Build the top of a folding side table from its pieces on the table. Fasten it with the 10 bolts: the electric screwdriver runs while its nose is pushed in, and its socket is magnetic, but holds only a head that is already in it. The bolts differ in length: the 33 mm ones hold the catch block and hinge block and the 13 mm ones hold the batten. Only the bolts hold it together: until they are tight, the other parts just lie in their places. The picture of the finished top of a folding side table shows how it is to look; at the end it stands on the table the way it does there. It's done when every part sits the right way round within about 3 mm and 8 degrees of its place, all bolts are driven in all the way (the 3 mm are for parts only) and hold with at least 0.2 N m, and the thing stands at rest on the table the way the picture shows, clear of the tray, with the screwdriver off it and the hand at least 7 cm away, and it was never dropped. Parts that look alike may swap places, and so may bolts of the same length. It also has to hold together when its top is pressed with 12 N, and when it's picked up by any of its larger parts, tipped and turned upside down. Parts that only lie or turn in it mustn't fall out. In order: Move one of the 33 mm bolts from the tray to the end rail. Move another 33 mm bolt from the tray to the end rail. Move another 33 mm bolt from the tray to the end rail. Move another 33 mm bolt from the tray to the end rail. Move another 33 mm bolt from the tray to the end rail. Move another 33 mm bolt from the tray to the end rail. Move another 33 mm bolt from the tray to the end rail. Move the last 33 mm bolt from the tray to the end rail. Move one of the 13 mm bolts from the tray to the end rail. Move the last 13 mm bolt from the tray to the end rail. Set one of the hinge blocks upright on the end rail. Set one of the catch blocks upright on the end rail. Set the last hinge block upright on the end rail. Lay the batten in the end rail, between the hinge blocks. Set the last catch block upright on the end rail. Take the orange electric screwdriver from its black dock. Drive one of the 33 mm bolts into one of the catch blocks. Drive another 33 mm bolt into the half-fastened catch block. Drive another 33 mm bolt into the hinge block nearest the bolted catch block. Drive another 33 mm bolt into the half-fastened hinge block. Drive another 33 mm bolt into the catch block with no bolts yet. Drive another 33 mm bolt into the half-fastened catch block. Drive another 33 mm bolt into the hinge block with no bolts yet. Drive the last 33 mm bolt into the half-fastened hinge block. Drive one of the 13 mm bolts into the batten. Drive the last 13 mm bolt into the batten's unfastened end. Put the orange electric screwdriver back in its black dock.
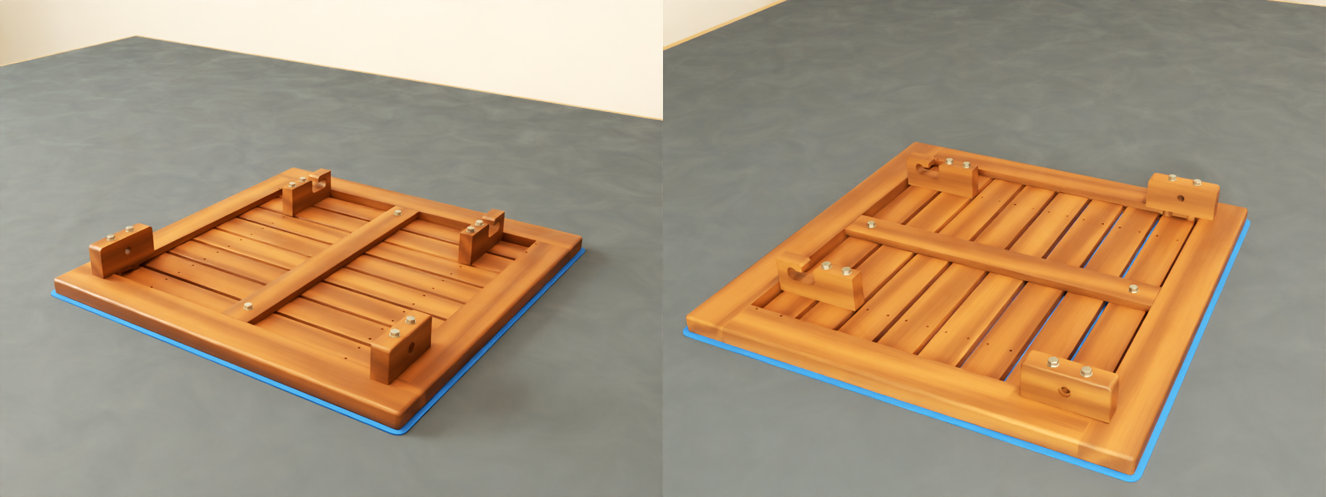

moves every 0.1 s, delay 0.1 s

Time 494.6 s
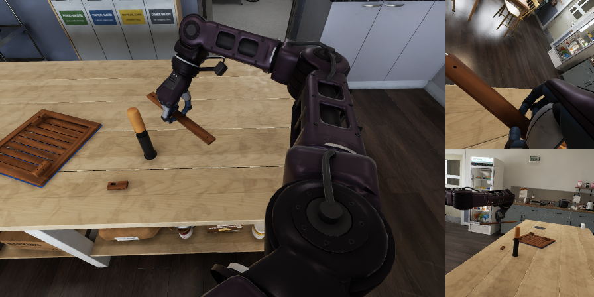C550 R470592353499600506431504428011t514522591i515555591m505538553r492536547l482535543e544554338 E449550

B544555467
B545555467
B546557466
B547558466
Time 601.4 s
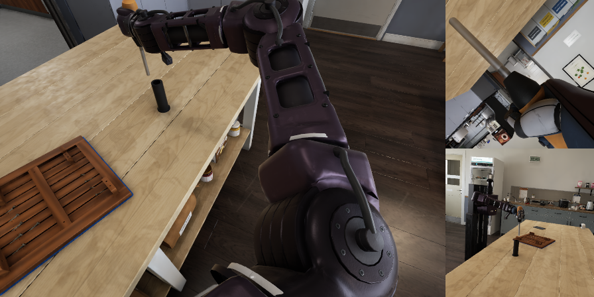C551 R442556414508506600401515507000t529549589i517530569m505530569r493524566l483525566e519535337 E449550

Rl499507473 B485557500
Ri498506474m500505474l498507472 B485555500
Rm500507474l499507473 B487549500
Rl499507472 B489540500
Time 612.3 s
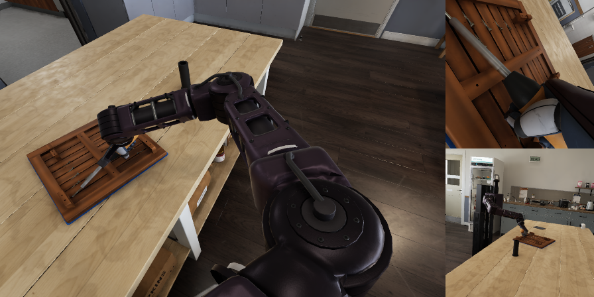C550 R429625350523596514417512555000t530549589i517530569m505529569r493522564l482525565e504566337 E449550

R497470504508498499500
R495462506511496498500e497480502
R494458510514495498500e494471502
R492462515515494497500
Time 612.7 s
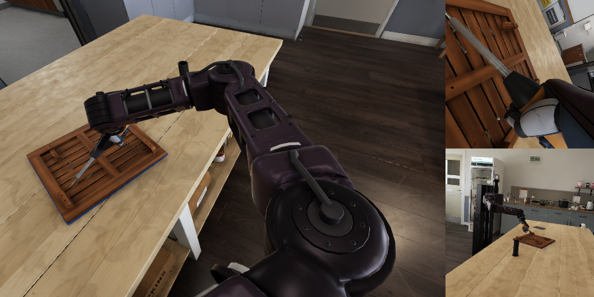C550 R428612354524593528415507552000t530549589i516530569m505529569r493522564l482525565e504560338 E449550

R491468521516493496500m500508473
R490472525516492496500
R490475525517492497500e495488499
R490475525517492497500
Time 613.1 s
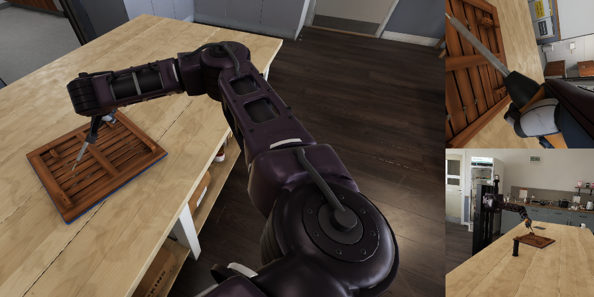C550 R424598364525582552410500544000t530549589i516530569m505529569r493522564l482525565e501552338 E449550

R490475524516492497500
R489477524516491496500
R489479522516490496500
R487482520515490495500
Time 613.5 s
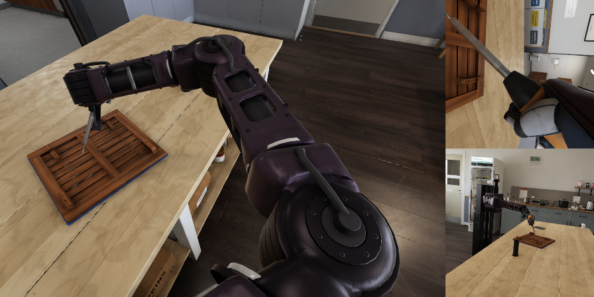C550 R419589376522565573405497532000t530549589i516530569m505529569r493521564l483524565e498548337 E449550

R486484518515490495500
R484487517514489494500
R484489515513488494500m499508473
R485490515513488493500
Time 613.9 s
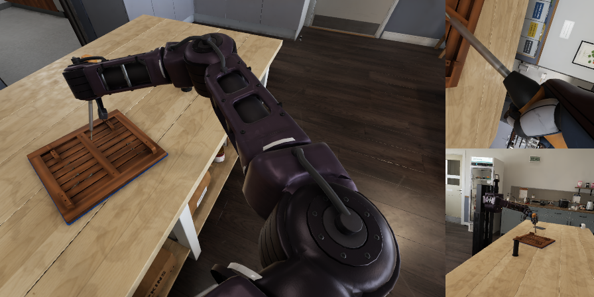C550 R413583385515546587401501516000t530549589i516530569m505528569r493521563l483524565e495547336 E449550

R485490514513489493500
R484490514513489494500
R484491514513488494500
R485493511512489493500m500509474
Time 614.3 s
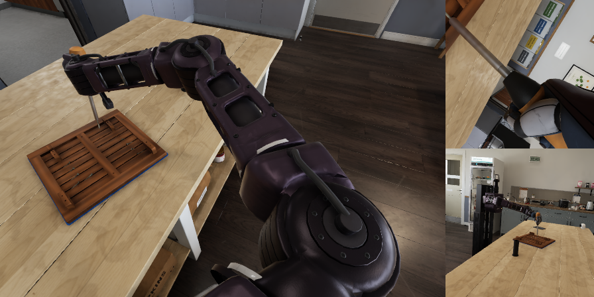C550 R406578393504527596400509501000t530549589i516530569m504528568r493521563l482524565e491548334 E449550

R487497507510490494500
R490501502507492495500m501509473
R492503500504494496500
R495504499503496497500m500509474
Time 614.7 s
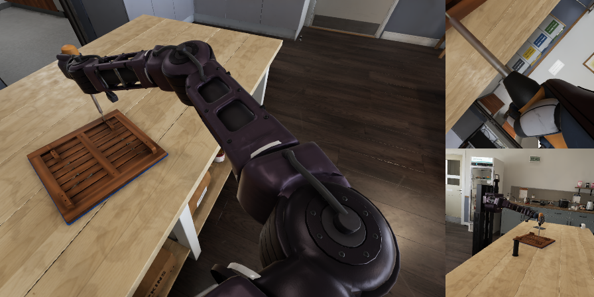C550 R400577396493514599402519490000t530549589i516530570m505528568r493521563l483524565e486549332 E449550

R498506498
R500505498
R500501498m500509473
Rm500509474
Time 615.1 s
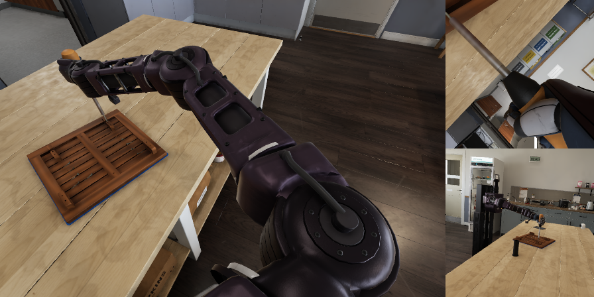C550 R399580396491512599403521488000t530549589i516530570m504528568r493521563l483524565e485551332 E449550

R500498498499500500500t499513493r499513476
Ri500506474
R501498498
Rt498513492
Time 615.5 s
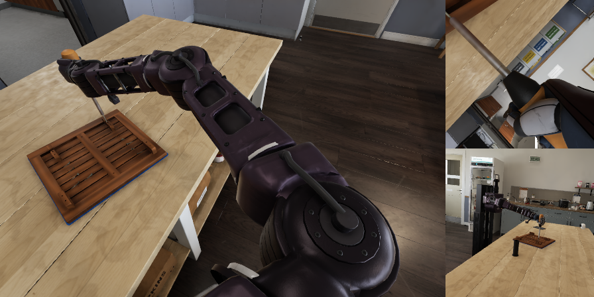C550 R399580396491512599403521488000t531549589i516530570m505528568r494521563l483524565e485551332 E449550

hold
Rr498513476
hold
hold
hold
Rr498513477
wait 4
R500499499
R500500500
R500501499
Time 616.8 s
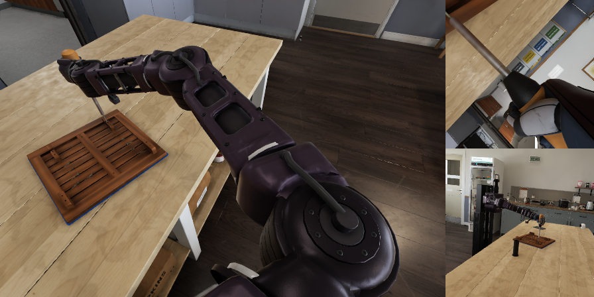C550 R399580396491512599403521488000t531549589i516530570m505528568r493521563l483524565e485551332 E449550

hold
R501500498r498514478
R501501499
hold
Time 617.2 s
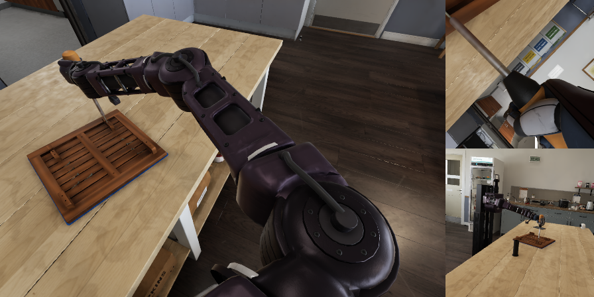C550 R399581396491512599403521488000t531549589i516530570m505528568r493521563l483524565e485552332 E449550

hold
hold
hold
R500500498
Rt497513493
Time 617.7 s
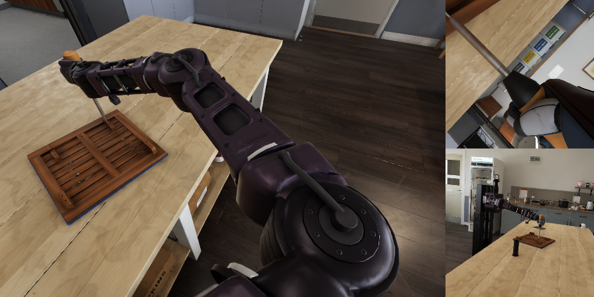C550 R399581397491513599403521488000t531549589i516530570m504528568r493521563l483524565e484552332 E449550

hold
hold
Rt498513492
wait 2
Rr499514478
R500498499
R501497499
R501496499
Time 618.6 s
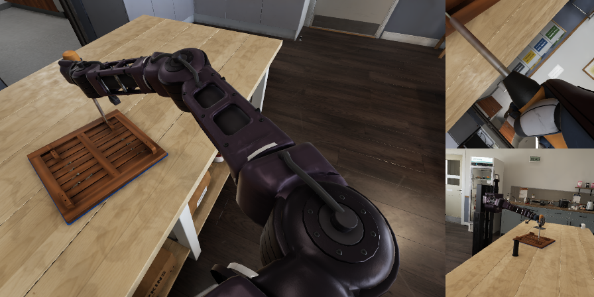C550 R399581397491513599403521488000t530549589i516530570m504528568r493521563l483524565e484552332 E449550

hold
R501497498
R500499498i501506474
R500500498m501509474
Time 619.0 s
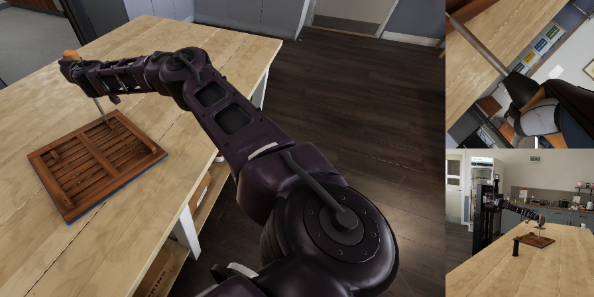C550 R399580397491512599403521488000t530549589i516530570m504528568r493521563l483524565e485552332 E449550

R500500498
R501500498
Ri500506474r498513478
Rm500509474l499509472
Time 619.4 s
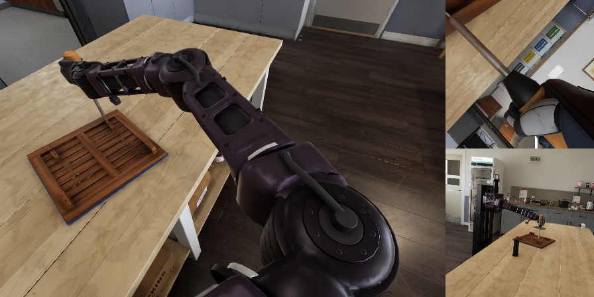C550 R399581397491512599403521488000t530549589i517530570m505528568r494521563l483524565e485552332 E449550

hold
hold
hold
hold
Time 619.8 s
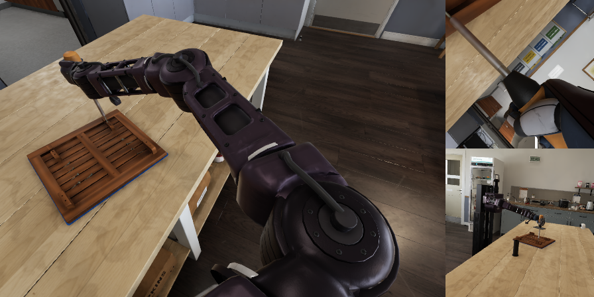C550 R399581397491512599403521488000t530549589i517530570m505528568r493521563l483524565e485552332 E449550

Ri499506474r498514479
Rt498513492
Rm499509474
R500500498
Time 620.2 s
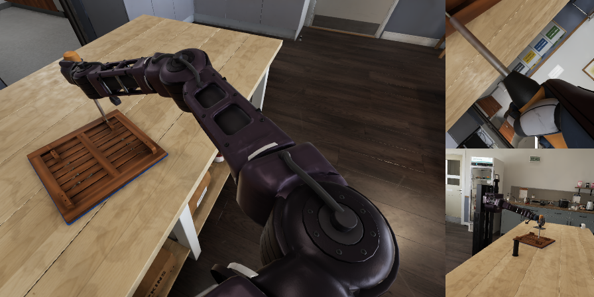C550 R399581397491512599403521488000t530549589i516531570m505528568r493521563l483524565e485552332 E449550

R500502498
R500504498
R501504499i500506474
R501504499m500509474
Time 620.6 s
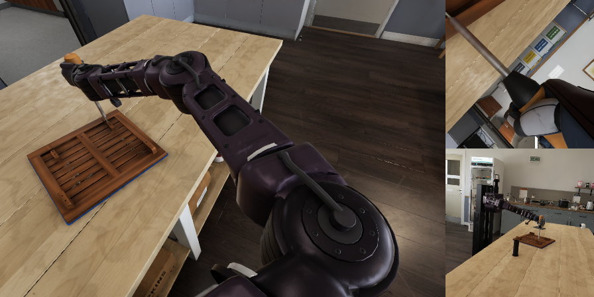C550 R399583397491512599403521488000t530549588i516531570m504528568r493521563l483524565e485553331 E449550

R501504498
R500504498t499512493l499509473
R500504498
R501504498
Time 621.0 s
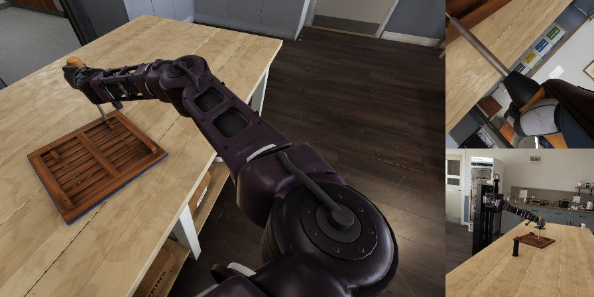C550 R399585397491512599403521488000t531549588i516530570m504528568r493521563l483524565e484555331 E449550

R501503498
R501501498
R500501498
hold
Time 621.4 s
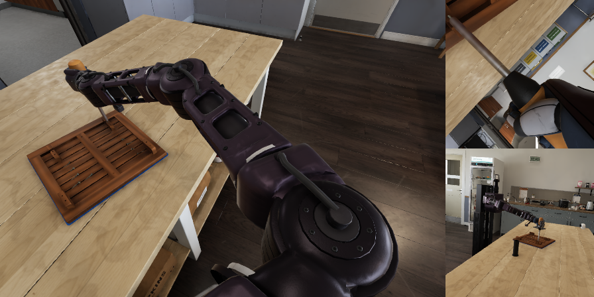C550 R399587396491512599403521488000t531549588i516530570m504528568r493521563l483524565e484556331 E449550

Rt498513493m501509474
hold
hold
Rl498509473
hold
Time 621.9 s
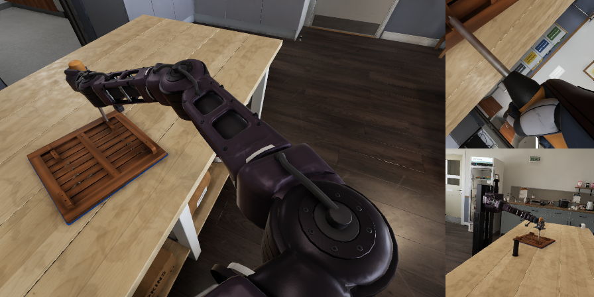C550 R399587397491512599403521488000t531549589i516530570m505528568r493521563l483524565e484557331 E449550

Rm500509474r498513478
hold
Rl499509473
hold
Rt497513492
hold
R500501498
R500502498t498513492
R500503499m500509474
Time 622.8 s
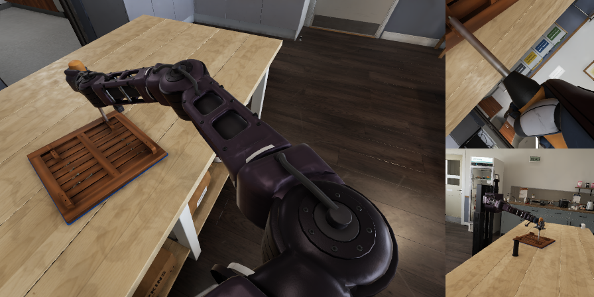C550 R399587397491512599403521488000t530549589i516530570m505528568r493521563l483524565e484557331 E449550

R500503499
R500503498
R500504498i501506474
hold
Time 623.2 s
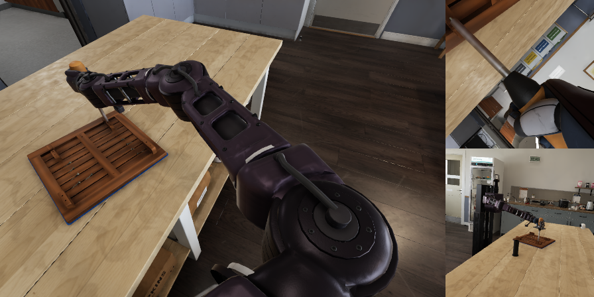C550 R399588397491513599403521488000t530549588i517530570m505528568r493521563l482524565e483557331 E449550

hold
R500503499i500506473
R500504498i500506474
R500504498i500506473
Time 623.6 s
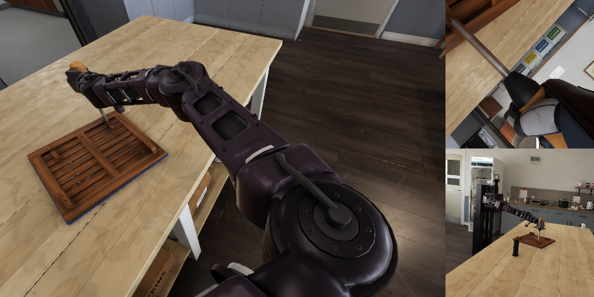C550 R399588397491513599403521488000t530549588i517530570m505528568r493521563l482524565e483557331 E449550

Ri500506474
Ri500506473
R499504498i500506474
hold
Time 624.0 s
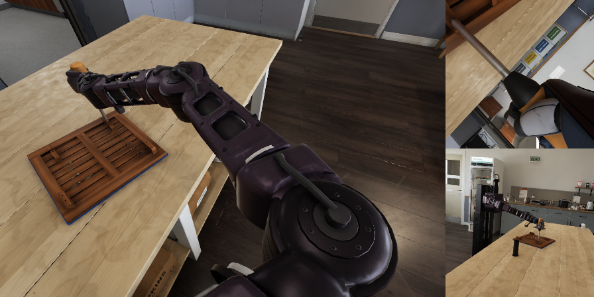C550 R399589397491513599403521488000t530549588i517530570m505528568r493521563l482524565e483558331 E449550

hold
Ri500506473
Ri500506474
Ri500506473
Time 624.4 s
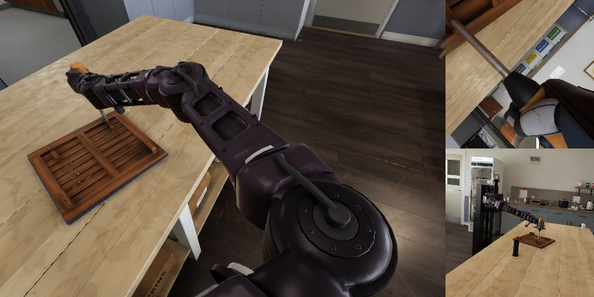C550 R399589397491513599403521488000t530549588i517530570m505528568r493521563l482524565e483558331 E449550

Ri500506474
Ri500506473r499514478e506528499
Ri500506474
Ri500506473
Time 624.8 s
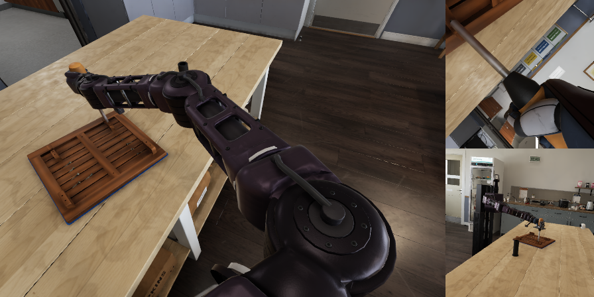C550 R398589397490513599403521488000t530549588i517530570m504528568r493521563l482524565e484561331 E449550

Ri500506474
Ri500506473
R500503499i500506474
Ri500506473
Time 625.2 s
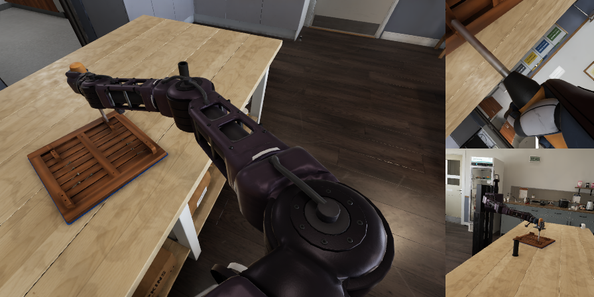C550 R399589397491513599403521488000t530549588i517530570m504528568r493521563l482524565e485564331 E449550

Ri500506474
Ri500506473
Ri500506474
Ri500506473
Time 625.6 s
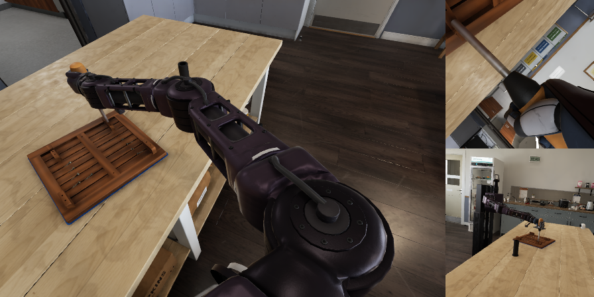C550 R399589397491513599403521488000t530549588i517530570m504528568r493521563l482524565e485564331 E449550

Ri500506474
Ri500506473
Ri500506474
R500503498i500506473
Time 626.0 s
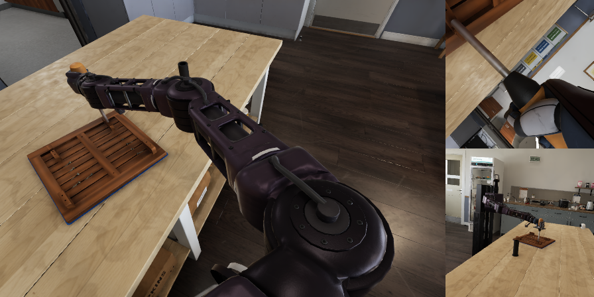C550 R399589397491513599403521488000t530549588i517530570m505528568r493521563l482524565e485564331 E449550

Ri500506474
R500504499i500506473
Ri500506474
Ri500506473r498514479
